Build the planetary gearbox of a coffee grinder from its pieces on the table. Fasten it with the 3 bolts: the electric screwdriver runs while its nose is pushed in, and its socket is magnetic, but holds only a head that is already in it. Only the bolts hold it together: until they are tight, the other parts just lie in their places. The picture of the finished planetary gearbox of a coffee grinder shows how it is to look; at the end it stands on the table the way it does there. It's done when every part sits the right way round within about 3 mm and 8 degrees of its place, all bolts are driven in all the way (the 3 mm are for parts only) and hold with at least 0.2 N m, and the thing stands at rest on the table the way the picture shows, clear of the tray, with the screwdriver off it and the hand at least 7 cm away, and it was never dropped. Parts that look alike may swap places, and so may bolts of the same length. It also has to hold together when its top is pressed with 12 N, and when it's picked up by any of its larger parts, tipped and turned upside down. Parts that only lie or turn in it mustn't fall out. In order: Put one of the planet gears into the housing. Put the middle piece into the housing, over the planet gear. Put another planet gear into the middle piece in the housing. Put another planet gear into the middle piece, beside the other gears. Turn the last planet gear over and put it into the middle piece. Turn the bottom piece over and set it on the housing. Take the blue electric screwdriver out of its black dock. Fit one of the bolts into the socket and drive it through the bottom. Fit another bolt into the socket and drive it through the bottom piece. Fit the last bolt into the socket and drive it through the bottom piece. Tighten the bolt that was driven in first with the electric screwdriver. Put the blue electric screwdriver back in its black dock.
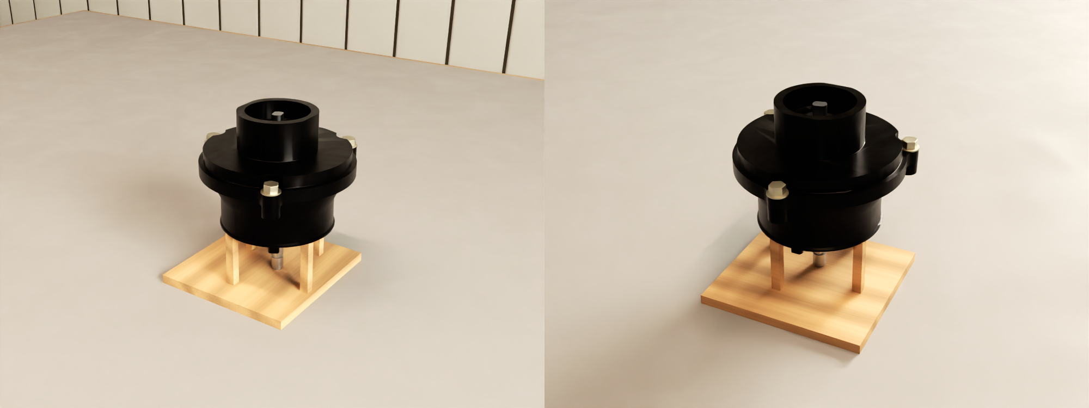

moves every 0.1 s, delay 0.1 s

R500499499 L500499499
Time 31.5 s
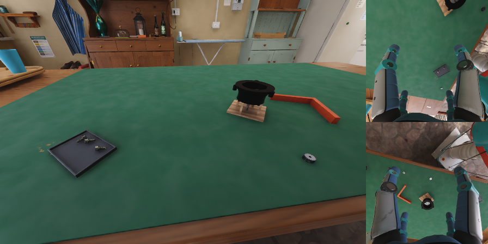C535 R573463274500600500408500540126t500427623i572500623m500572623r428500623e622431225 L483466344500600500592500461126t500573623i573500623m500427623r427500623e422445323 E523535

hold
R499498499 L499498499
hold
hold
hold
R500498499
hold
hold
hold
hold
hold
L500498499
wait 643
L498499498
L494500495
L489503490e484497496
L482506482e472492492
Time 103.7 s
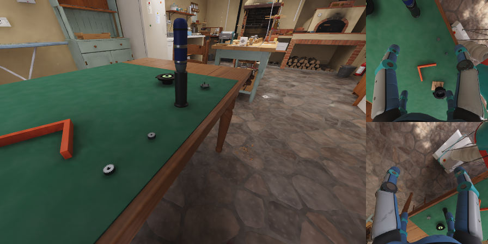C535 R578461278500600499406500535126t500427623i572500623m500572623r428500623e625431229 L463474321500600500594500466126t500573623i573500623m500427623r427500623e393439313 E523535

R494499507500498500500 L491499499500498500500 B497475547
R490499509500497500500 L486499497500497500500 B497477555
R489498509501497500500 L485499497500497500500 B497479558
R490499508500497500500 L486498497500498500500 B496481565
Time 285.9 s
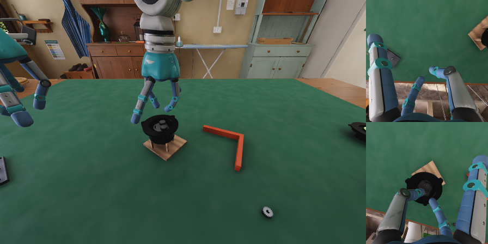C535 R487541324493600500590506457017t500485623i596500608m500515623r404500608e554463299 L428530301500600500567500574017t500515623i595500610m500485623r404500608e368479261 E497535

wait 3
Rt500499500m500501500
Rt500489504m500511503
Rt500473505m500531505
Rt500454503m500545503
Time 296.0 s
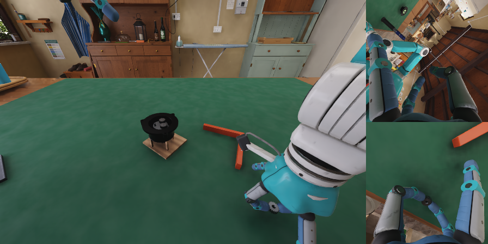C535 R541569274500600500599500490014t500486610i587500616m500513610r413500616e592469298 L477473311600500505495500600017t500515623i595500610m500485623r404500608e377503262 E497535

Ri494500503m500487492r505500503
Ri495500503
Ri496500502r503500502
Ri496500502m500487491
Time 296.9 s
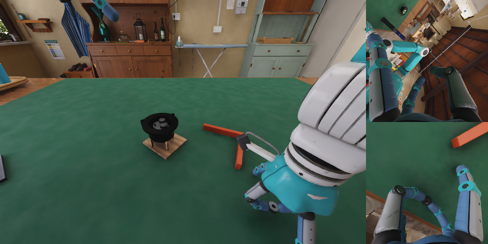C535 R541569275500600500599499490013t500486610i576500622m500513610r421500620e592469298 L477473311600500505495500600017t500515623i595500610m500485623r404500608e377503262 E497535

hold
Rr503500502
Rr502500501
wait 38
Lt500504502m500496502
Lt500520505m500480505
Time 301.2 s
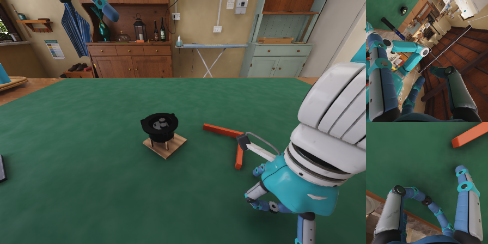C535 R541569275500600500599499490013t500486610i575500622m500513610r425500622e592469298 L477473311600500505495500600017t500515623i595500610m500485623r404500608e377503262 E497535

Lt500542504m500464504
Lt500546500m500456501
Lt500535496m500459495
Lt500520495m500473495
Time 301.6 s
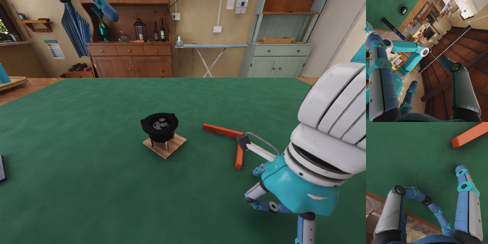C535 R541569275500600500599499490013t500486610i575500622m500513610r425500622e592469298 L477473311600500505495500600084t500552628i595500610m500455628r404500608e377503262 E497535

Lt500510497
Lt500505498
hold
hold
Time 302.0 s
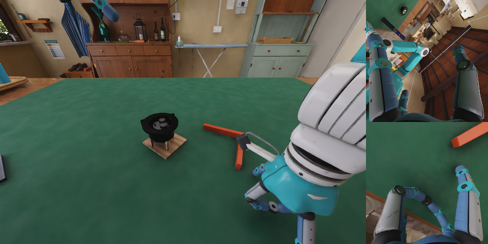C535 R541569275500600500599499490013t500486610i575500622m500513610r425500622e592469298 L477473311600500505495500600126t500572624i595500610m500428624r404500608e377503262 E497535

hold
hold
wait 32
R500498499
R499495500
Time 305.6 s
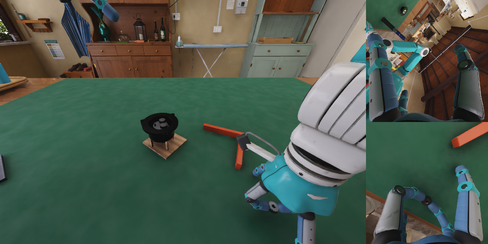C535 R541569275500600500599499490013t500486610i575500622m500513610r425500622e592469298 L477473311600500505495500600126t500573623i595500610m500428624r404500608e377503262 E497535

R498491501
R496483504500500501500
R492475508500499502500e500477499
R487468510500499504500 Le499500499
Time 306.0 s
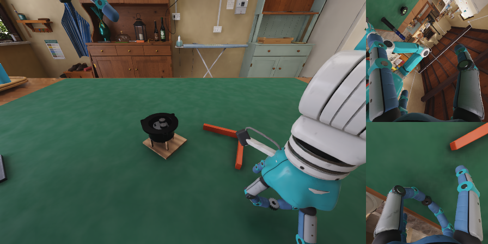C535 R540565275500600500599500490013t500486610i575500622m500513610r425500622e592466297 L477473311600500505495500600126t500573623i595500610m500428624r404500608e377503262 E497535

R483463512500500506500e502469495
R483462511500500507500
R482460513500499508500
R482463512499499510500
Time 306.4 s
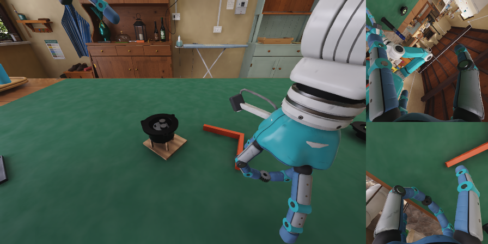C535 R533551281492600500599508491013t500486610i575500622m500513610r425500622e594454295 L477474311600500505495500600126t500573623i595500610m500428624r404500608e377503262 E497535

R481462513499499511500
R483463513500499512500e515482487
R484464513500499513500
R484465513500499514500
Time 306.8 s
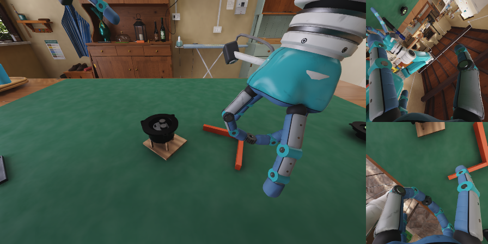C535 R525535287476597499597524492013t500486610i575500622m500513610r425500622e599445290 L477474311600500505495500600126t500573623i595500610m500428624r404500608e377503262 E497535

R485465513500498516500
R486465513499498516500
R486464512499499517500
R487466512500499517500
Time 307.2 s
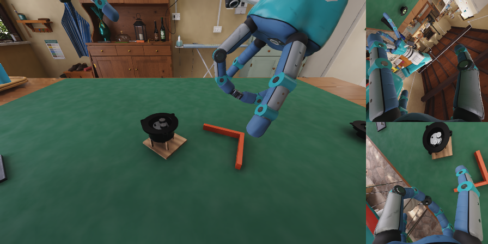C535 R518519293454589497589546494013t500486610i575500622m500513610r425500622e608442285 L477473311600500505495500600126t500573623i595500610m500428624r404500608e377502262 E497535

R488470512500499517500 Lt500499500m500501499
R487472512500499517500
R486473512500499517500 Lt500498500m500501500
R487474511501499517500 Lt500494500m500505500
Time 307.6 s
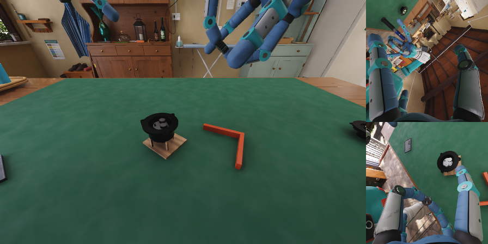C535 R511506298433574496574567495013t500486610i575500622m500513610r425500622e615447282 L477473311600500505495500600126t500572623i595500610m500429623r404500608e377503262 E497535

R487475509501499517500 Lt500493500m500507500
R487475508500499517500 L501498499t500488500m500512500
R487475508500499517500 L501498499t500490500m500511500
R489476508501499517500 L501498499t500492500m500511500
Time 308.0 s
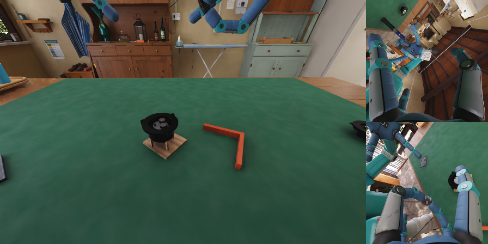C535 R505495303416555496555584497013t500486610i575500622m500513610r425500622e618456283 L477473311600500505495500600114t500564623i595500610m500437623r404500608e377503262 E497535

R490478508501499517500 L501498498t500495500m500511500
R490479508500499517500 L502498498t500495500m500511500
R490479508500500517500 L502498499t500495500m500512499
R490479507501500517500 L502498500t500493500m500512496
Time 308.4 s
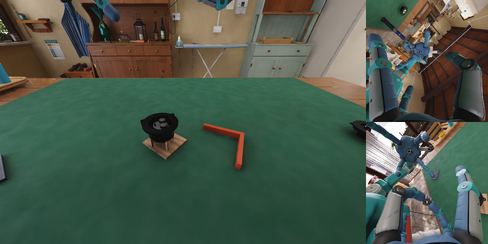C535 R500485307405532495532595499013t500486610i575500622m500513610r425500622e618469284 L477473311600500505495500600091t500555623i595500610m500450623r404500608e377502262 E497535

R490480506501500517500 L503498500501499500500t500492500m500512492
R492482506500500515500 L508498500t500492500m500513489
R495485505500500512500 L514498500500500500500t500492498m500511492
R497490503501500507500 L518498500t500492495m500511495
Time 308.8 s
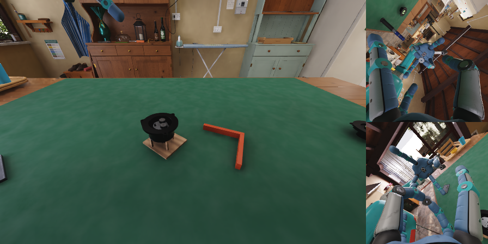C535 R496476310400508495508600499013t500486610i575500622m500513610r425500622e615483285 L479473311600500506494499600067t500546623i595500610m500466616r404500608e378502263 E497535

R499495501501500503500 L520498500t500490492m500510498
R499498499500500501500 L517498499t500488490m500506499
L512498499t500489493m500505500
L506499499t500492496
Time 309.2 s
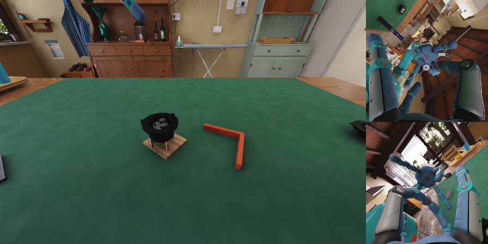C535 R495474312400501495501600500013t500486610i575500622m500513610r425500622e613488286 L488473311600500505495500600043t500533616i595500610m500477611r404500608e382501268 E497535

R500498499 Lt500494498
L500498498t500495499
Lt500495500
hold
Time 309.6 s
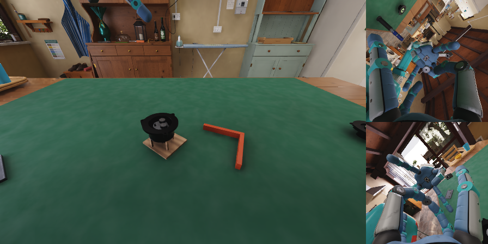C535 R495474312400501495501600500013t500486610i575500622m500513610r425500622e613488286 L489473311600500505495500600031t500524611i595500610m500479612r404500608e382501269 E497535

Lt500498500
hold
hold
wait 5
Rt500508494
